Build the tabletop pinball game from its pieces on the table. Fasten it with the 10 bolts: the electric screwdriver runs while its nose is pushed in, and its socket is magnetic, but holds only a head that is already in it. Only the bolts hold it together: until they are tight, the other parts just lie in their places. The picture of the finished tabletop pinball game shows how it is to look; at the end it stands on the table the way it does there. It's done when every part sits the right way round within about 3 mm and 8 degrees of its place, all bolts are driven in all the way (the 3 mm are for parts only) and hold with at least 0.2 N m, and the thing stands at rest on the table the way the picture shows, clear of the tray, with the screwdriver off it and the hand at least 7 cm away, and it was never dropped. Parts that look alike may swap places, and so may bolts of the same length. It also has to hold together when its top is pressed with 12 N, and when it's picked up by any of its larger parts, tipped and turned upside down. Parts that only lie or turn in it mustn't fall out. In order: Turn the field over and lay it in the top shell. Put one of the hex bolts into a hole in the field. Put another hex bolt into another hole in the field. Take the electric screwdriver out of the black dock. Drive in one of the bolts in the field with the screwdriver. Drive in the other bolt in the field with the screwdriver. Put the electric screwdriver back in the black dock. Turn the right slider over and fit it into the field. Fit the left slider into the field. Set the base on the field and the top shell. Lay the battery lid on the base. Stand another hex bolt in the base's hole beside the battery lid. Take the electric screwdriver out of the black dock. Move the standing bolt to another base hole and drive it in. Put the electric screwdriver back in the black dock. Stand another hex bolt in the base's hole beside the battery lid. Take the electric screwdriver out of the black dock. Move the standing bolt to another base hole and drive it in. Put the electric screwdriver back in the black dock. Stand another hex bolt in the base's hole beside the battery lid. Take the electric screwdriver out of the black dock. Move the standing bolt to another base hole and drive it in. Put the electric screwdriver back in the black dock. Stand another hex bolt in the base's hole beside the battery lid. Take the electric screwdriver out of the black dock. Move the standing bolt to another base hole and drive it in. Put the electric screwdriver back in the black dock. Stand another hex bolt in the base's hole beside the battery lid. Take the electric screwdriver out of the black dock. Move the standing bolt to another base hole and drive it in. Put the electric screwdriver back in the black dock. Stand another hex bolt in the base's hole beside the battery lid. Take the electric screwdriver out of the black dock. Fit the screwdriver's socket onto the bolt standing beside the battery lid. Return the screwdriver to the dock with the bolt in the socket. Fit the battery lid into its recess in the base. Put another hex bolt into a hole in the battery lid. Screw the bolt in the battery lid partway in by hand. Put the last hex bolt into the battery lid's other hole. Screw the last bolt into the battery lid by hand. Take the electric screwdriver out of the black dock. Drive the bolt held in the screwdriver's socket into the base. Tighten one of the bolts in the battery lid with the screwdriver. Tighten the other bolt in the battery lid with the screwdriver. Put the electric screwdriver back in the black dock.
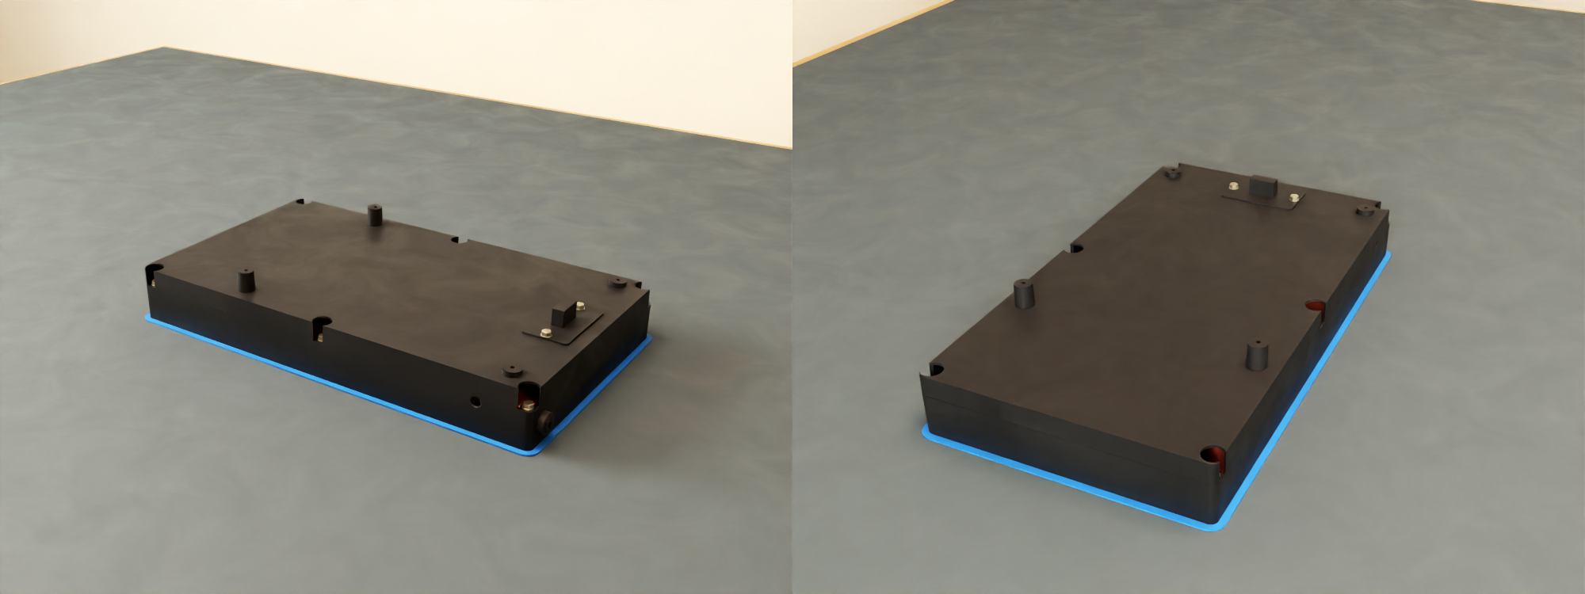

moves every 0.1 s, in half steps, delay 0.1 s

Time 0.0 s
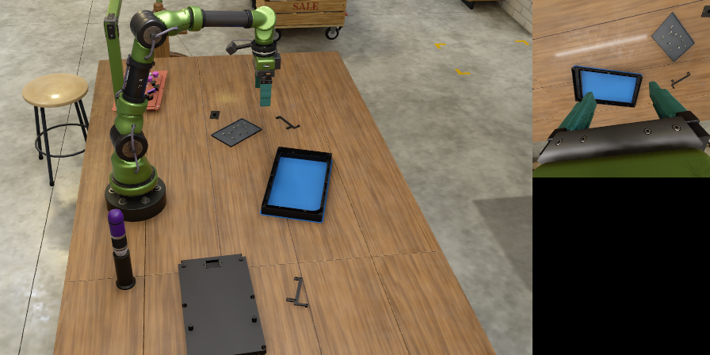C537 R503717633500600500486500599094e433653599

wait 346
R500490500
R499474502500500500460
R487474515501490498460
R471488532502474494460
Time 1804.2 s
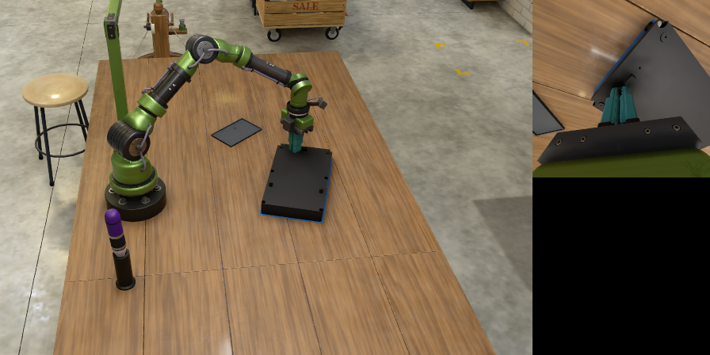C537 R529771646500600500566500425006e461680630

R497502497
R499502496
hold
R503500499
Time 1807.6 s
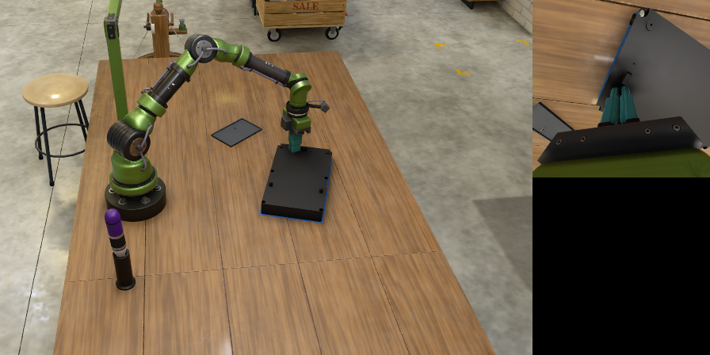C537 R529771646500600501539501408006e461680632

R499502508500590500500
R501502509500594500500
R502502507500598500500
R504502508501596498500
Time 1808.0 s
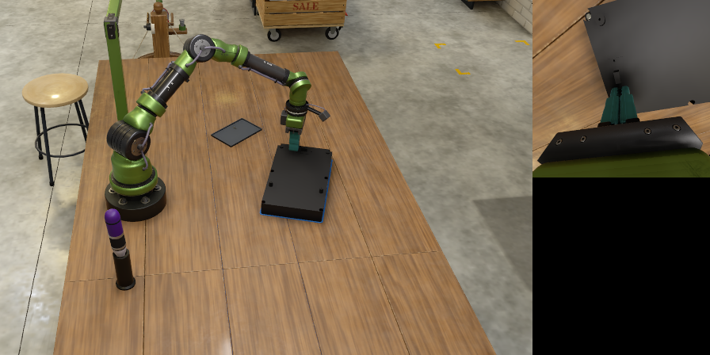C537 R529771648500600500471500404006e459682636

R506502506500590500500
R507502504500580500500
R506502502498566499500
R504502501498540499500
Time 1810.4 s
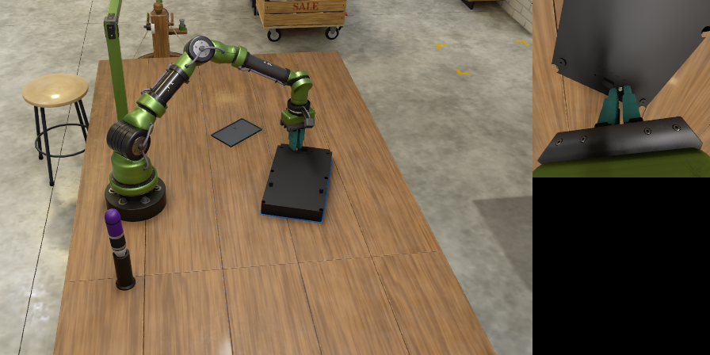C537 R530771650500600500413500451012e458686640

R497498497500450500500e502488488
R496498494500428500500
R496498494500412500500
R496500494500404500500
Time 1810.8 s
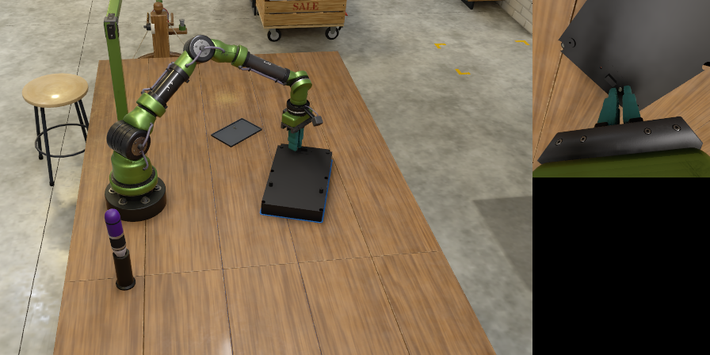C537 R529771649500600500442500419012e459684638

R499500491500400500500
R499500491500400500500
R501500492500402500500
R502500492500410500500
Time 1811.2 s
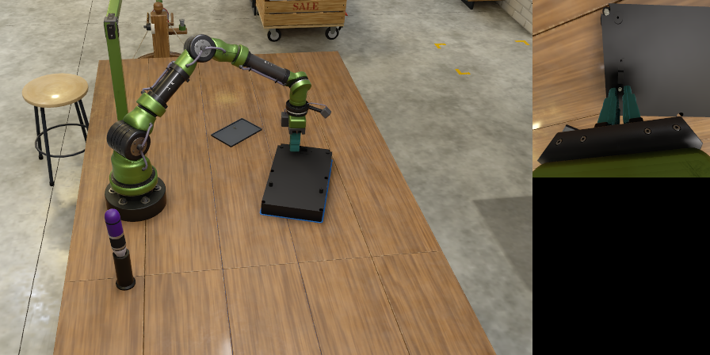C537 R529771647500600500513500401012e459682635

R502500492500422500500
R501500496500440500500
R503500499500458500500
R503500499502478501500
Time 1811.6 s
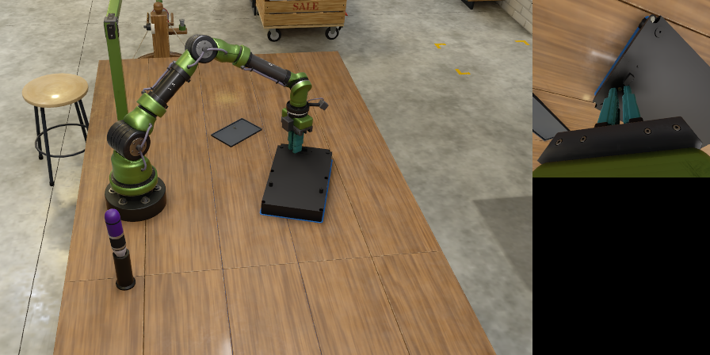C537 R529771646500600500561500421012e461680632

hold
hold
hold
hold
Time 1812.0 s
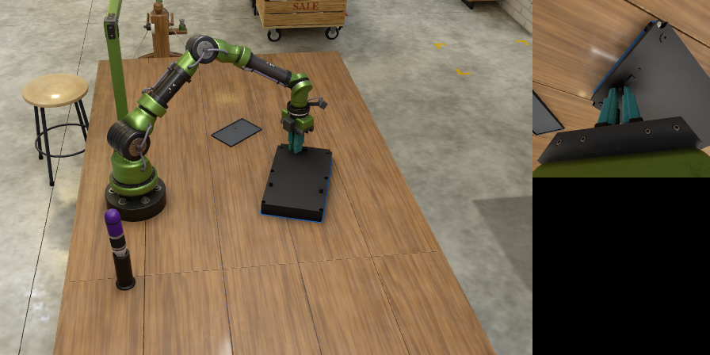C537 R530771646500600501566501425012e461680631

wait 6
R498500499
hold
hold
hold
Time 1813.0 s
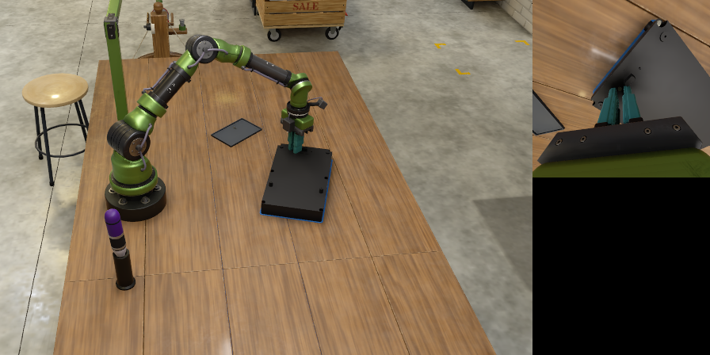C537 R529771646500600501566501425012e461680631

hold
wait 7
R500502500
hold
hold
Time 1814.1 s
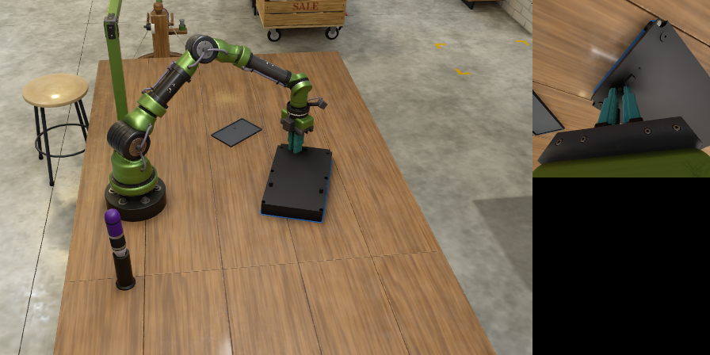C537 R529771646500600501566501425012e461680631

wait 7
R500500500500500500488
hold
hold
hold
hold
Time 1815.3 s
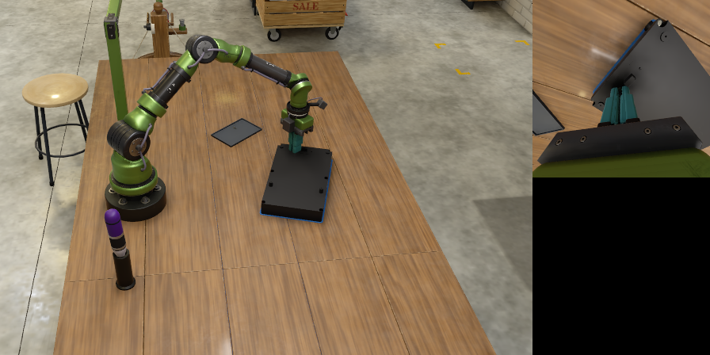C537 R529771646500600501566501425006e461680631

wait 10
R500502500
R499504502498508499500
R499504504498526499500
R497504503500546500500
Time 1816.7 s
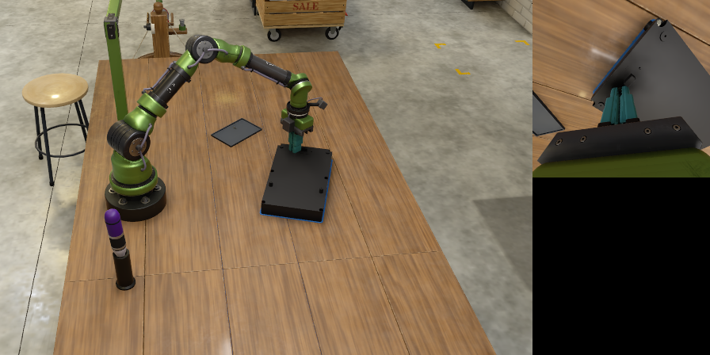C537 R529771646500600500564500423006e461680631

R496504505502564501500
R498504508500578500500e497504510
R499504508500588500500
R499504508500594500500
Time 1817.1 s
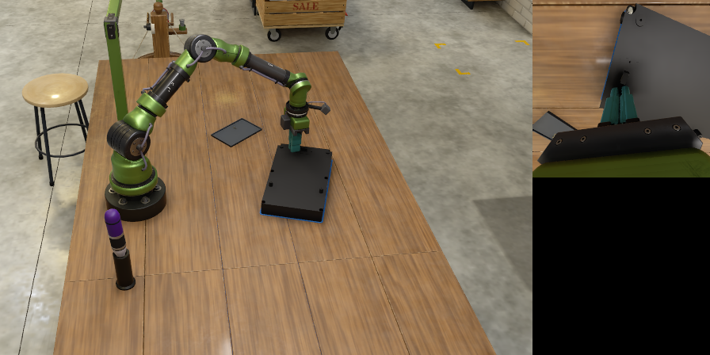C537 R529771647500600500524500403006e460681633

R501504509500598500500
R503504509500598500500
R504504508500594500500
R504504508500586500500
